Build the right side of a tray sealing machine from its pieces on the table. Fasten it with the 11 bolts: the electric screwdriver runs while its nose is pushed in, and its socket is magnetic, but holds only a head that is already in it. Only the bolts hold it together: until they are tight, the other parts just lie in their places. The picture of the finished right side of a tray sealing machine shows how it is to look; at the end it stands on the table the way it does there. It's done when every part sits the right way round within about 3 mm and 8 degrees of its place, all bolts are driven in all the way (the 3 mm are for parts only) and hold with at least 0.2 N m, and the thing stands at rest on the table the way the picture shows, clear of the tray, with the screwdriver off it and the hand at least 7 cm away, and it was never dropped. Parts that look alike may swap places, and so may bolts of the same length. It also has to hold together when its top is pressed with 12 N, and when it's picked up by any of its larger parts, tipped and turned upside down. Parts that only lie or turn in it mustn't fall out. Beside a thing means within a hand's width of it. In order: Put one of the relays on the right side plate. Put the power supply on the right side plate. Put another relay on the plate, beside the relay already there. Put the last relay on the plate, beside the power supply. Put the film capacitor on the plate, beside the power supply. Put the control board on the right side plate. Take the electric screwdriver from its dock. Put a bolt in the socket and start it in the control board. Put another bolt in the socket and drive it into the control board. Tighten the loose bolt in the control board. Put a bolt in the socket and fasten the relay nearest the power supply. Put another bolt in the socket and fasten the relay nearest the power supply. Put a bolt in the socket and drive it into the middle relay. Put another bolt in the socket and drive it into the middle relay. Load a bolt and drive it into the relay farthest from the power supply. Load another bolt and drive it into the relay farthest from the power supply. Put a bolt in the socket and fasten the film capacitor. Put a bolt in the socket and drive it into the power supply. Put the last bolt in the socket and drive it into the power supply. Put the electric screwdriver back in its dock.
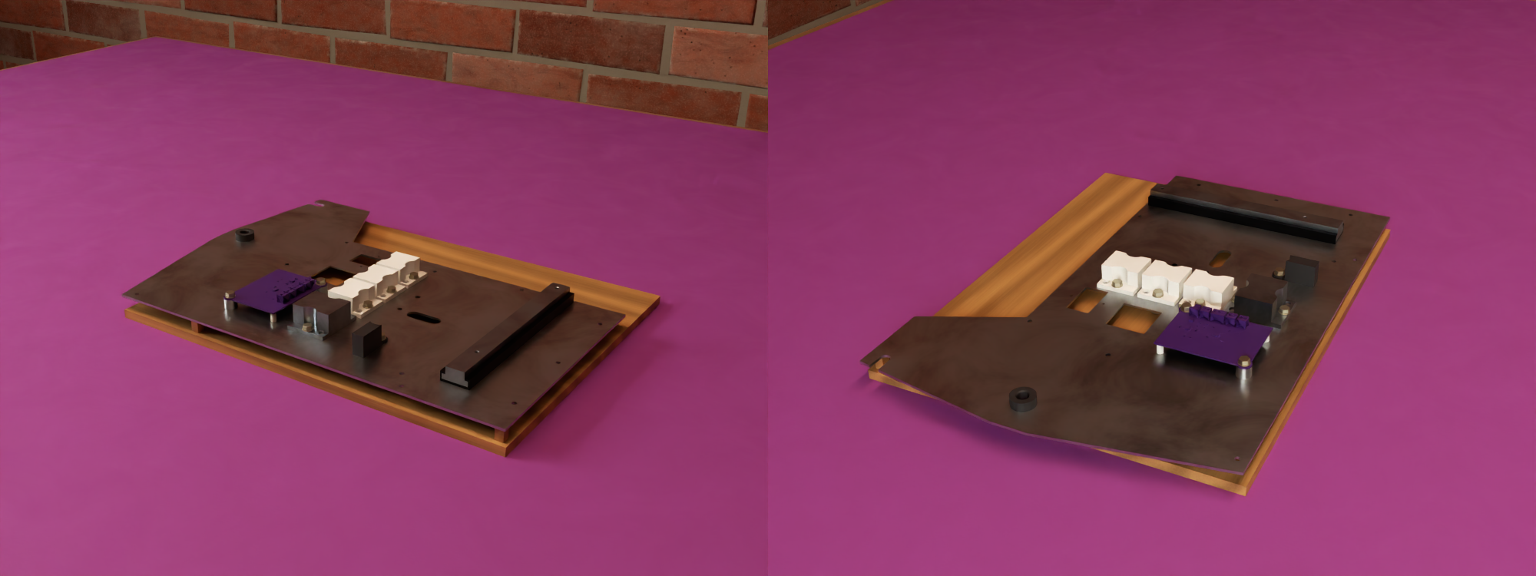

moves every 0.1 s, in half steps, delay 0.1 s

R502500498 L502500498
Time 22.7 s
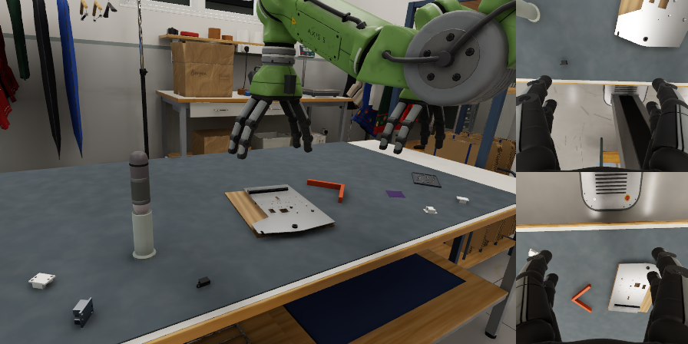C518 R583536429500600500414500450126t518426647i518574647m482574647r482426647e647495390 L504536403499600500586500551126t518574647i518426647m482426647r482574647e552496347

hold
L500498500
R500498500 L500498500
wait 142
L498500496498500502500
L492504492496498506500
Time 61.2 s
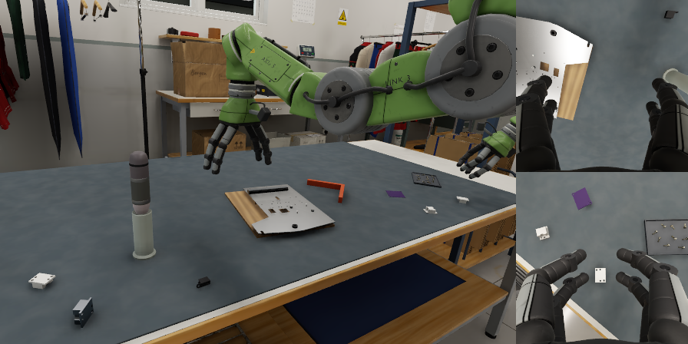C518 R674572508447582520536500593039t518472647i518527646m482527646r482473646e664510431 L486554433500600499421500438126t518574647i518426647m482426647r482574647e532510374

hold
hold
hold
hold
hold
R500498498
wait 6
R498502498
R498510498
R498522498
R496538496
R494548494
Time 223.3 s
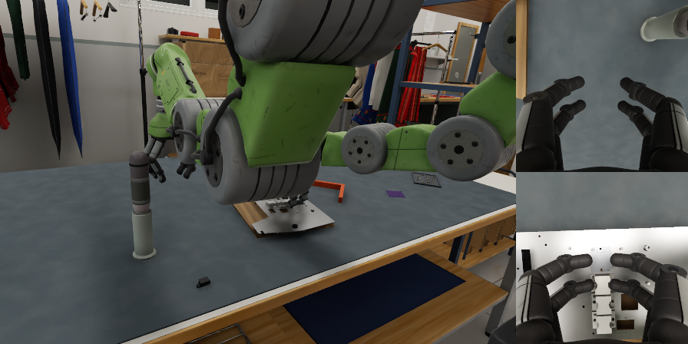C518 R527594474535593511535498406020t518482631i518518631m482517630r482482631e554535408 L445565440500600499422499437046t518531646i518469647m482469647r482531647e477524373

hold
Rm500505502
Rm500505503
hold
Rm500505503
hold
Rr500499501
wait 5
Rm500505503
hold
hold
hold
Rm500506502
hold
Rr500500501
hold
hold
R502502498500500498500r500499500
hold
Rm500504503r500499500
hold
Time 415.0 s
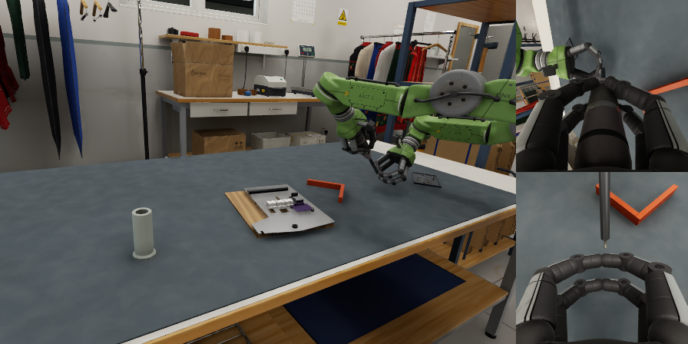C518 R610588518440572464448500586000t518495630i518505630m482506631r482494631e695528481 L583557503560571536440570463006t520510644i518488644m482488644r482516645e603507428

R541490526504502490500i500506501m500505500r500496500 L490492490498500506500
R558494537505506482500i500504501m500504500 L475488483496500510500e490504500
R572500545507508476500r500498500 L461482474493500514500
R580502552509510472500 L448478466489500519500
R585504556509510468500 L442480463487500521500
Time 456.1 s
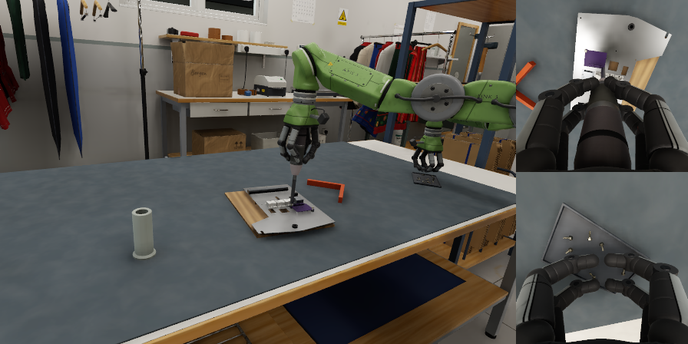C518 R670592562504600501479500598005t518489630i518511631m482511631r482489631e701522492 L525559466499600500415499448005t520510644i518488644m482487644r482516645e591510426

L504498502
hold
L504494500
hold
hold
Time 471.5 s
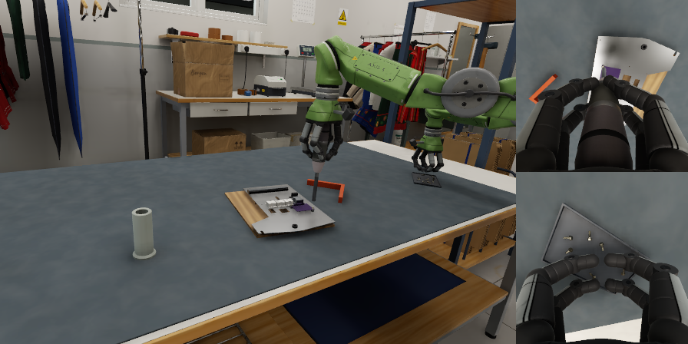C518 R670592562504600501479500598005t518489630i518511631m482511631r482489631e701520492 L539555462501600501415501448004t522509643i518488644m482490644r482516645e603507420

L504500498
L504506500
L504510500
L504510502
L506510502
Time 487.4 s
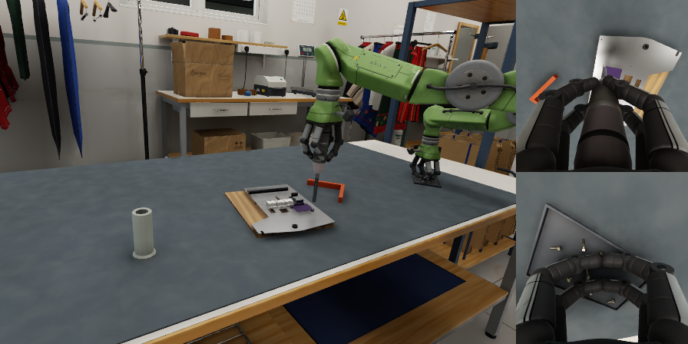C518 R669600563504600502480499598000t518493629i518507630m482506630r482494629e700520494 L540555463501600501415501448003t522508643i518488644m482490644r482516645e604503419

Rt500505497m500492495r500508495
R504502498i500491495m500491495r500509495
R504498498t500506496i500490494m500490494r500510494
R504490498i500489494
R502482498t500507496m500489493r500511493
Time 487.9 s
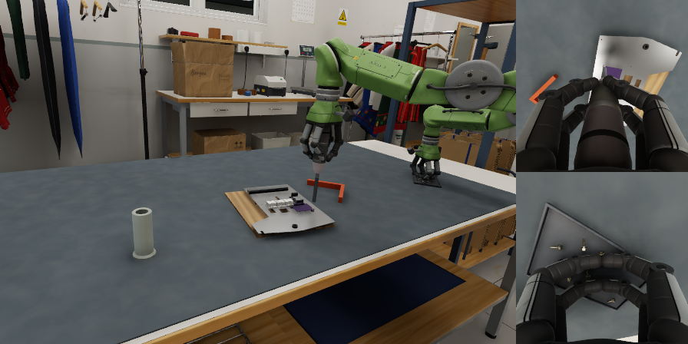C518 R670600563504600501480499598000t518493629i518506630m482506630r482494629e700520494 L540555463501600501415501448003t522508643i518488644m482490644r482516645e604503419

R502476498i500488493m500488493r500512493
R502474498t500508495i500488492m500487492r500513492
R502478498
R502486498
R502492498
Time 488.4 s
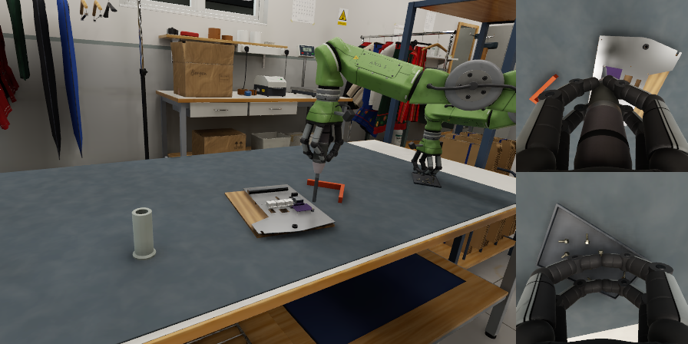C518 R670595563504600502480499598000t518493630i518506630m482505630r482494630e701519493 L540555463501600501415501448003t522508643i518488644m482490644r482516645e604503419

hold
hold
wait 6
R500498498
R494492492498498502500 L506494504502500498500
R485484485496496506500 L514492509504500494500
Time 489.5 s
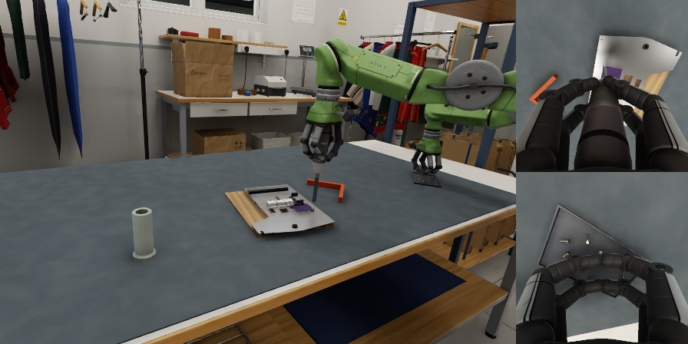C518 R669594562504600501480500598000t518493630i518506630m482505630r482494630e701518493 L540555463502600502415502448003t522508643i518488644m482490644r482516645e604503420

R471472475493494514500 L525490519507500488500
R457460468491490520500 L537488530511500481500e492492508
R444458458489486525500 L546490540513500479500
R434462449487486531500 L552492546515500477500
R427474443485484533500 L554496550517500473500
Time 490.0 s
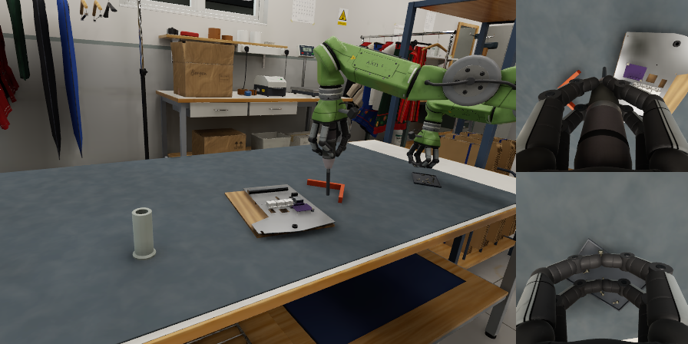C518 R657585553488599493471503596000t518493630i518506630m482505630r482494630e701516490 L549554471516598510416519449003t522508643i518489644m482490644r482516645e603501421

R423484441484484535500 L554496550517500473500e491502512
R419494438484484537500 L554498548515500473500
R419498436486484539500 L554500548515500473500
R423506435486486539500 L554498550517500475500
R427520435486488537500 L556502548517500475500e499520512
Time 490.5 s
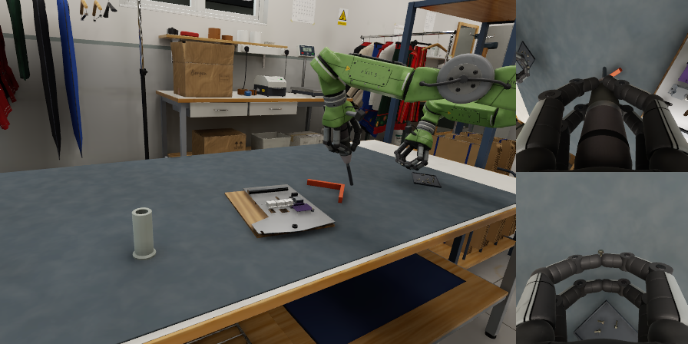C518 R635583537460589477456503590000t518494630i518506630m482505630r482494630e700518485 L564554486539589524424546454003t522508643i518489644m482490644r482516645e602500424

R431530441487490533500e490526496 L558504547517500473500
R438536447489492529500 L558506549515500473500e499524514
R446524458493494522500e486510501 L554504546515500477500
R458514464495496514500 L548510536513500479500
R465496476 L533502527509500486500
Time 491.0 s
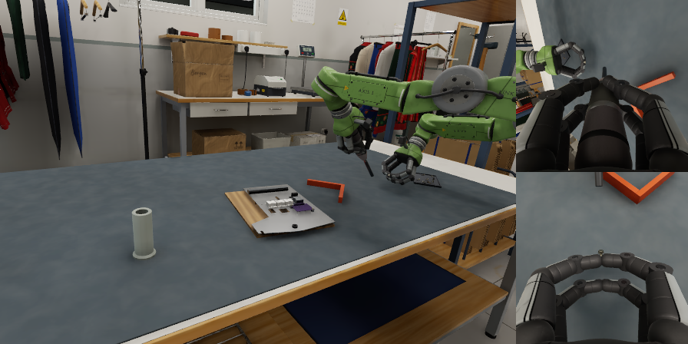C518 R617590522442574465448500586000t518494630i518506630m482505630r482494630e698525483 L579556499557574536437568462003t522508643i518489644m482490644r482516645e603505426

R473496477498500504500 L523502513506500492500
R477488483 L512498505504498496500
R481488485
R488492491i500487491
R494496494
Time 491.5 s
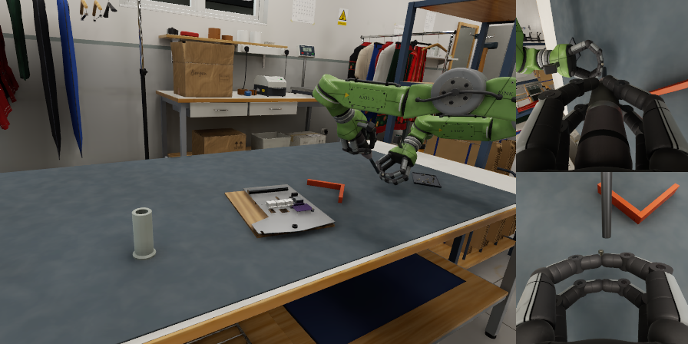C518 R610588517441572464448500585000t518494630i518506630m482505630r482494630e695524482 L583557503562569539442573464003t522508643i518489644m482490644r482516645e603507427

R498498496
hold
hold
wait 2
Rt501510493i499484488m500484489r500516489
Ri499483488m500483488r500517489
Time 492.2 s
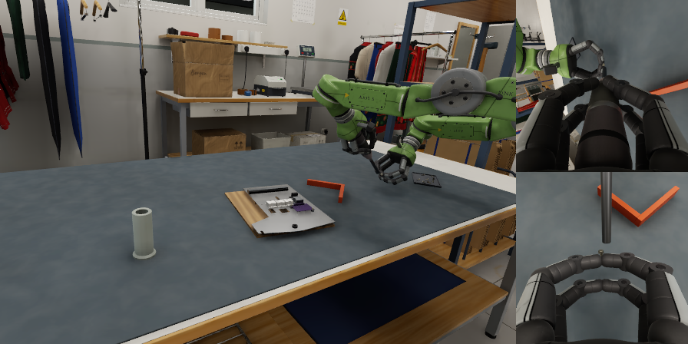C518 R609588517441572464448500585000t518494630i518506630m482505630r482494630e695524481 L583557503562569539442573464003t522508643i518489644m482490644r482516645e603507427

Rt500511493
hold
Ri500483487
Rr500516489
hold
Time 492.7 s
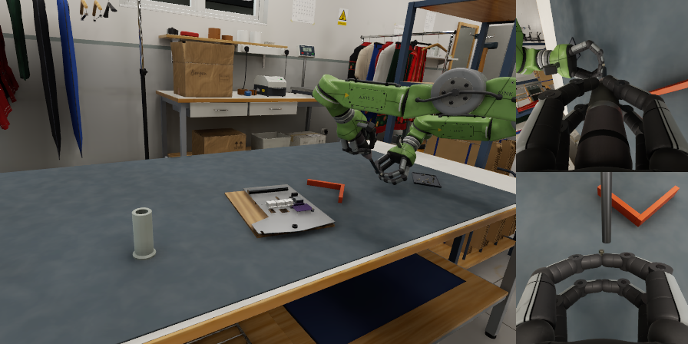C518 R609588517441572464448500585000t518494630i518506630m482505629r482495629e695524481 L583557503562569539442573464003t522508643i518489644m482490644r482516645e603507427

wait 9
R500498500
R494498500
R490496500
R492492500
R494490500
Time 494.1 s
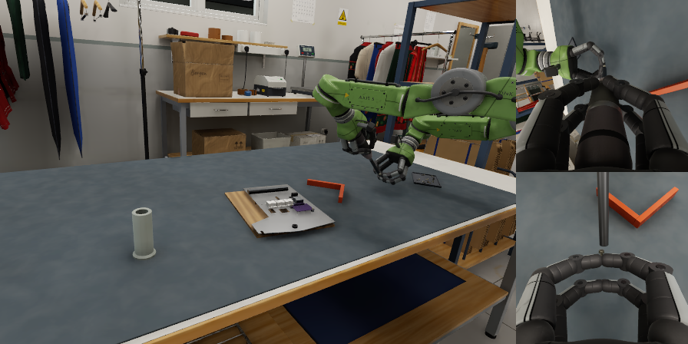C518 R608588517441572464448500585000t518494630i518506630m482505629r482495629e694523482 L583557503562569539442573464003t522508643i518489644m482490644r482516645e603507427

R496494498
R498496496
hold
hold
hold
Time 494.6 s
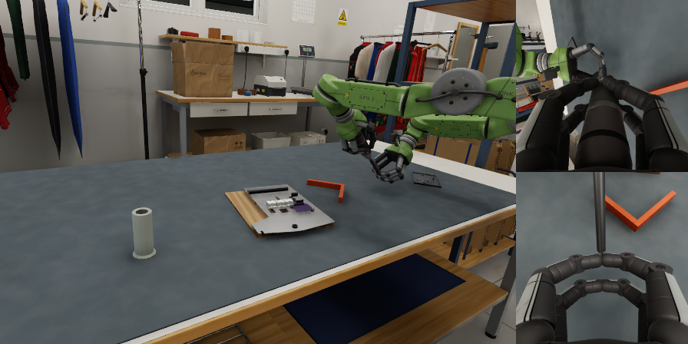C518 R606587517441572464448500585000t518494630i518506630m482505629r482495629e693523482 L583557503561569539441573464003t522508643i518489644m482490644r482516645e603507427

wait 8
R502496498
R500494498
R498492496
R496492494
R496490494
hold
R498490496
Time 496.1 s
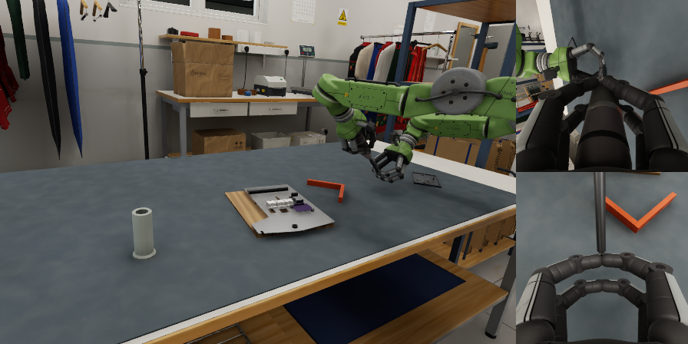C518 R606586517441572464448500585000t518494630i518506630m482505629r482495629e693523482 L583557502561569539441573464003t522508643i518489644m482490644r482516645e603506427

R496490496i499482486
hold
R496492498
R496492498
R496490496
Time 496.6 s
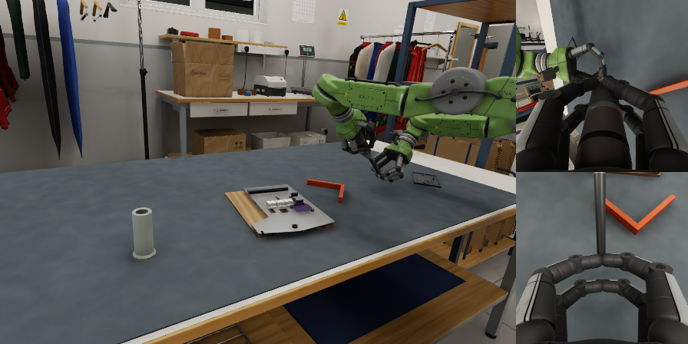C518 R605586516441572464448500586000t518494630i518506630m482505629r482495629e693522482 L583557502561569539441573464003t522508643i518489644m482490644r482516645e603506427

hold
Ri499482486
R496492498i499482486
Ri499482486
Ri499482486
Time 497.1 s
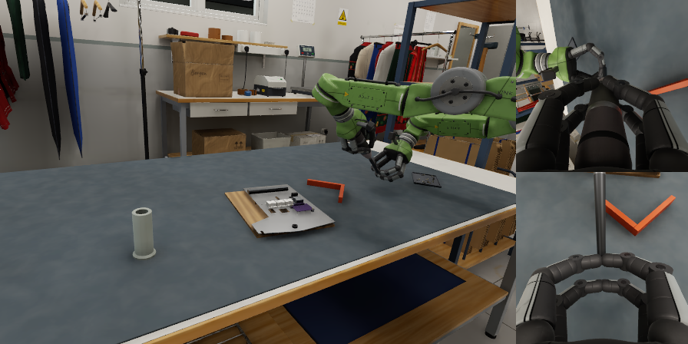C518 R605585516441572464448501586000t518494630i518506630m482505629r482495629e692522482 L582557502561569539441573464003t522508643i518489644m482490644r482516645e603506427

Ri499482486
Ri499482486
R500494498t500507495i499486490m500487492r500513492
Rt500505496i499489492m500490494r500510494
R502496500t500504497i499490493m500492495r500508495
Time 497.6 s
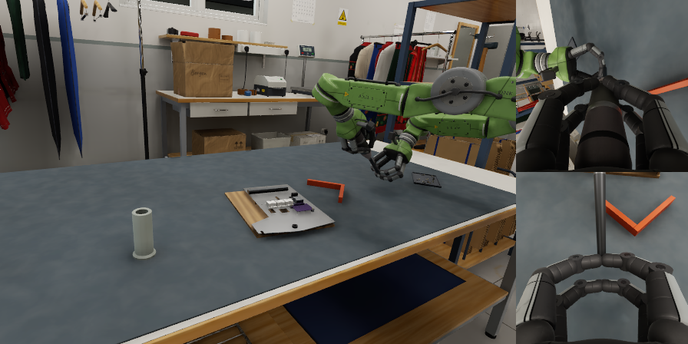C518 R605585516441572464448500586000t518494630i518506630m482505629r482495629e692522482 L582557502561569539441573464003t522508643i518489644m482490644r482516645e603506427

R506500502t501503498i499492494m500493496r500506496
R508504504i499493495m500494497r500505497
R508506504t500502499i499494496m500495498r500505498
R512508503i499495496m500496498r500505498
R516510503t500502499r500504498
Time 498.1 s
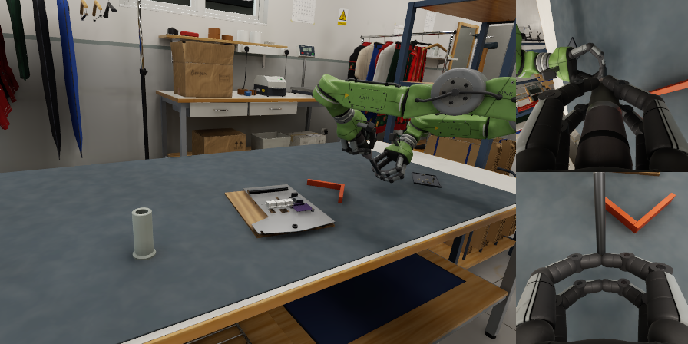C518 R606586517440572464448500585000t519493630i518506630m482505630r482494630e693523482 L583557503562569539442573464003t522508643i518489644m482490644r482516645e603507427

R516510501i499496497
R514506499i499496497m500496498
R508504498i500497499
hold
hold
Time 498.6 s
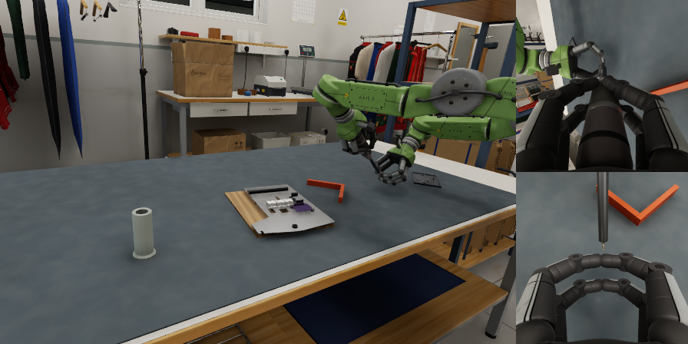C518 R609589517441572464448500586000t519494629i518505629m482505630r482494630e694524482 L583557503562569539442573464003t522508643i518489644m482490644r482516645e603507427

Ri500498499
R504498498
Rr500504498
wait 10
R504498500m500497498
R508496504t500499500i500501500m500500499r500501499
R518492509506496500500t500496501i500505501m500504500r500497500 L498494496500500502500
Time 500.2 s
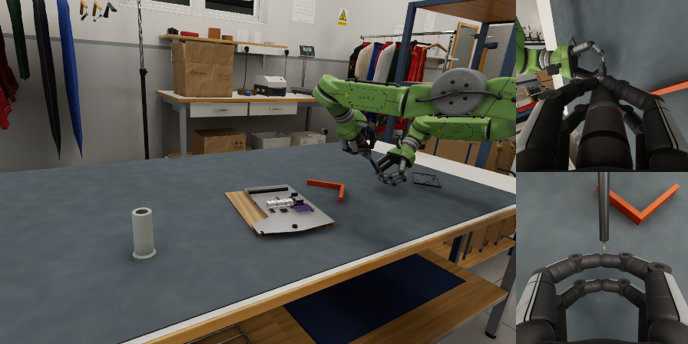C518 R609589517441572464448500585000t519494630i518504629m482506630r482494630e694524482 L583557503562569539442573464003t522508643i518489644m482490644r482516645e603507427

R529490517514488501500t500495501i500506501m500505500r500496500 L492494494498500504500
R539490528524474503500i500505501 L481490489496500508500e490504504
R546494540536460504500e505498516 L465484482493500512500e486510505
R548496546546448506500 L449480476491500516500
R548496546552438506500 L437478473489500521500
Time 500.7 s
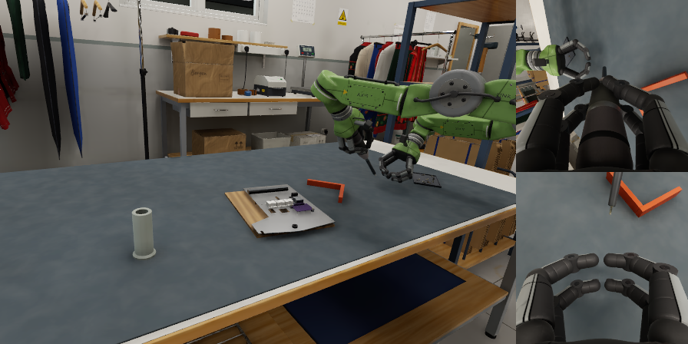C518 R617588524445577467434484573006t519489631i518510631m482511630r482490630e697524483 L578556500558573536438568462003t522508643i518489644m482490644r482516645e602508427

R548498544552432504500 L435480471487500523500
R546500544550430502500 L433480471487500523500
R546500544550428502500 L433482469487500523500
R546500542546426500500 L435484469487500525500
R546500540544424496500 L437484469487500525500
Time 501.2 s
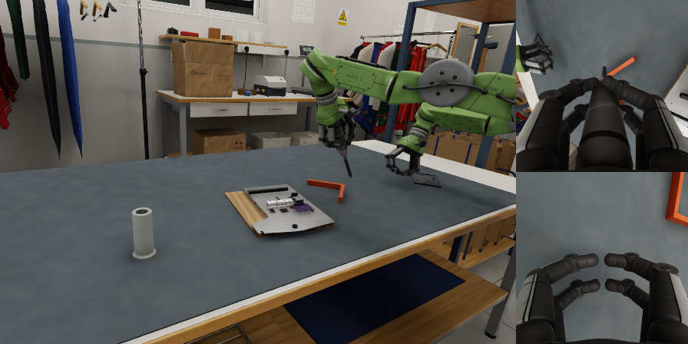C518 R630588537460589477409460506006t519489631i518511631m482511630r482490630e697525487 L559552492542586527426550455003t522508643i518489644m482490644r482516645e595502429

R546500536540424494500 L437486471487500525500
R546502534538424492500 L437490471487500525500
R546504534536422492500 L439490471487500525500
R545508530532420491500 L441492473487500523500
R547508528527418487500 L441494473487500525500
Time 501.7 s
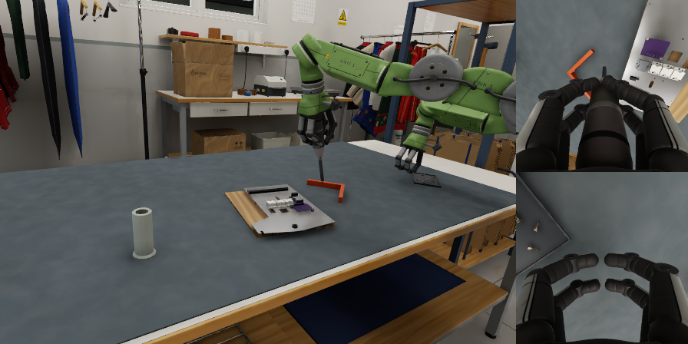C518 R642589548477597489432475431006t519489631i518511631m482511630r482490630e698526489 L541550484523596516418527450003t522508643i518489644m482490644r482516645e590500430

R547508526525422485500 L443498475487500525500
R545508522519430487500 L449504476489500521500
R537506514514446489500 L457510480491500518500
R524502509510464492500 L471514485495500514500
R514500505506480494500 L484516491496500508500
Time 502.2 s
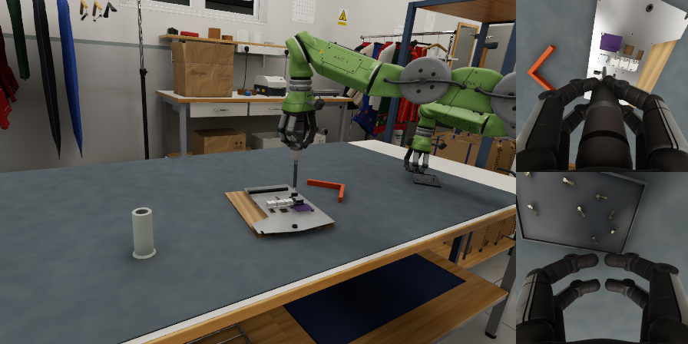C518 R654592555492600499489498401006t519489631i518511631m482511630r482490630e698529489 L525551477504600505415506448002t522508643i518489644m482490644r482516645e586503432

L496514494
L502508498
R504498498500500500500
hold
hold
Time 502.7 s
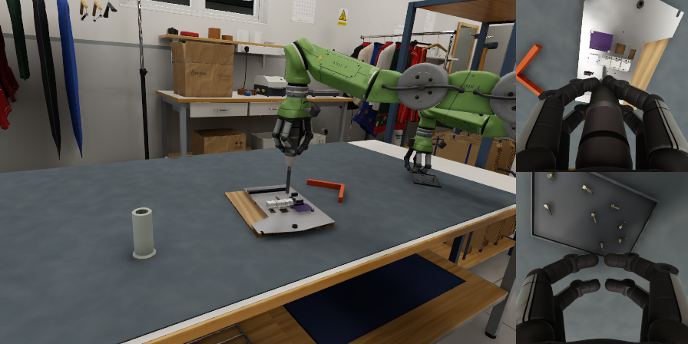C518 R656592556495600501498500400006t519489631i518511631m482511630r482490630e698529489 L522555476501600503414502448002t522508643i518489644m482490644r482516645e586505432

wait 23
L504498500
L504502500
L504506498
L502510498
L502512500
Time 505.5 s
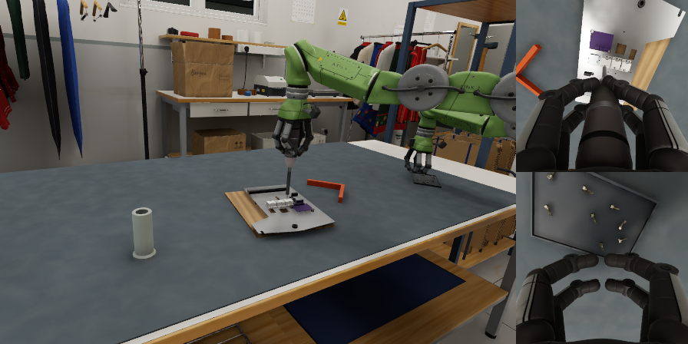C518 R656592556495600501498500400006t519489631i518511631m482511630r482490630e698529489 L522557476501600503414502448002t522508643i518489644m482490644r482516645e586506432

L502506500
L502502500
hold
hold
hold
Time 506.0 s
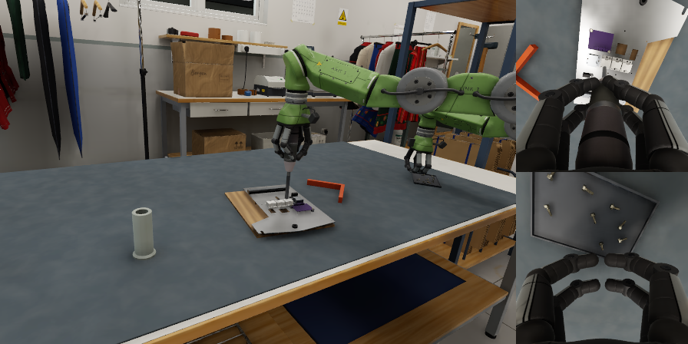C518 R656592556495600501498500400006t519489631i518511631m482511630r482490630e698529489 L522559476501600503414502448002t522508643i518489644m482490644r482516645e586507432

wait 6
L504498498
L504504498
L504508498
L502510498
L504510498
L504512498
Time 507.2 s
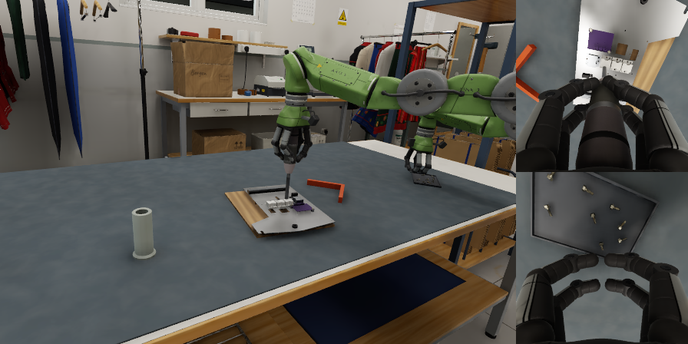C518 R656592556495600501498500400006t519489631i518511631m482511630r482490630e698529489 L522561476501600503414502448002t522507643i518489644m482490644r482516645e586508432

hold
hold
L504508498
L504510498
hold
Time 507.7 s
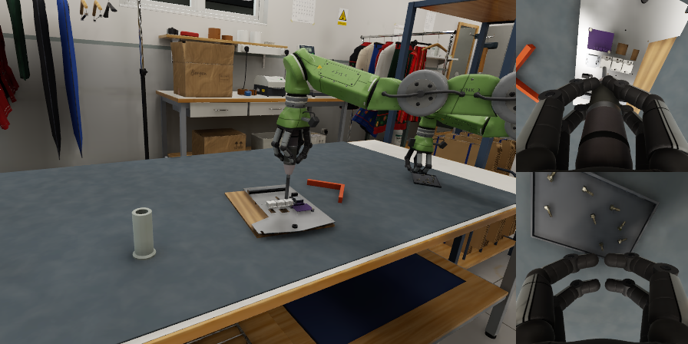C518 R656592556495600501498500400006t519489631i518511631m482511630r482490630e698529489 L522562476501600503414502448002t522507643i518489644m482490644r482516645e586509432

hold
hold
hold
Le500488500
L504508498
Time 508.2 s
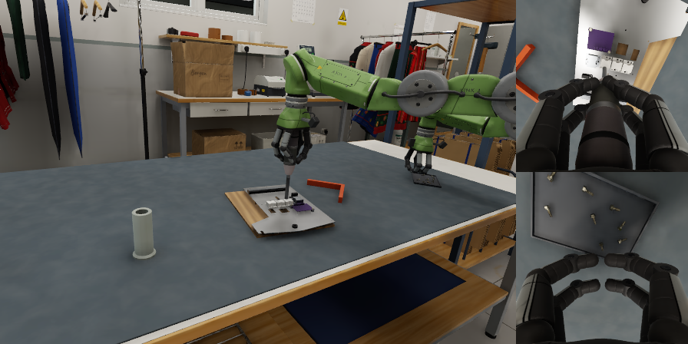C518 R656592556495600501498500400006t519489631i518511631m482511630r482490630e698529489 L522562476501600503414502448002t522507643i518489644m482490644r482516645e586509432

L504510498
R502504498 L504512498
R502506500 L504512498
R502516498500498500500
R500524496
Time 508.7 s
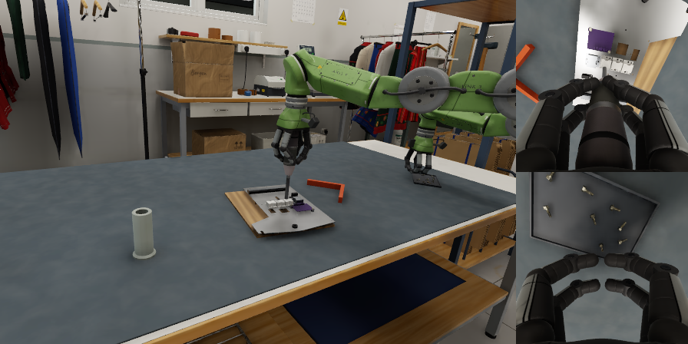C518 R656593556495600500498500400006t519489631i518511631m482511630r482490630e698528489 L522563476500600503414502448002t522507643i518489644m482490644r482516645e586507432

R500528496500498500500
R500526498 L502512498
R502522498502498500500
R502514498 L504512496i500523488
R500508496
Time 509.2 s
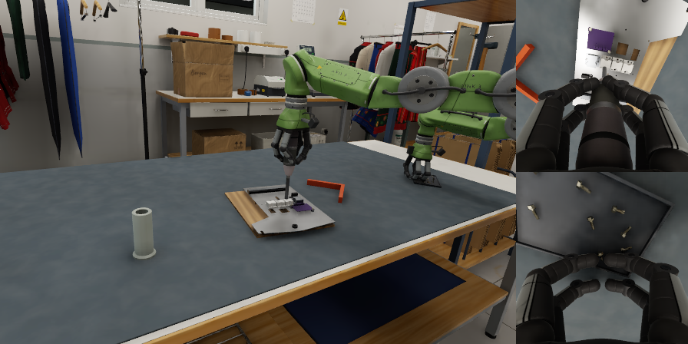C518 R656600556495600500500501400006t519489631i518511631m482511630r482490630e698530489 L522563477501600503414502448002t522507643i518489644m482490644r482516645e586507432

R500506498
hold
Ri500501501
Rt500501501i500500501m500499500r500501500 L504512498
Rt500505501i500496501m500495500r500504500
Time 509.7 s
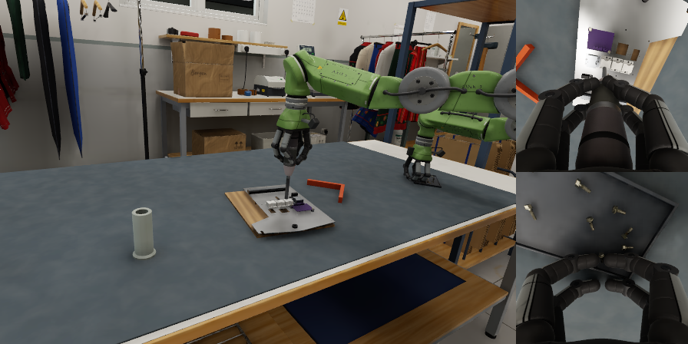C518 R656600555495600501500501400005t519489630i518510630m482511630r482490630e698530489 L522563476500600503414502448002t522507643i518489644m482490644r482516645e586507432

Rt500504501 L504512498
Rt500504501i500496501m500495500r500504500
Rt500499501i500500501m500499500r500501500
Rt500501499i500497498m500496497r500504498 L504514498
Rt500501498i500496497r500504497
